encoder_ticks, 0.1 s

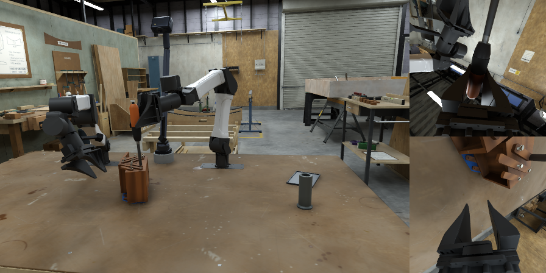R joints 18 52 36 76 63 20, 499 -58 114, 10 51 -85, -6 86 51, 40. L joints 32 -12 122 -14 90 -1, 444 60 261, 84 -53 -12, 53 85 1, 29. Camera 1331 450 419, -96 -17 -21, -17 99 -3
2258,2640,2457,2908,2765,2280,40,2413,1912,3442,1891,3071,2039,29

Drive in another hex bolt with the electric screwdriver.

2258,2640,2457,2908,2765,2280,40,2413,1912,3442,1891,3071,2039,19
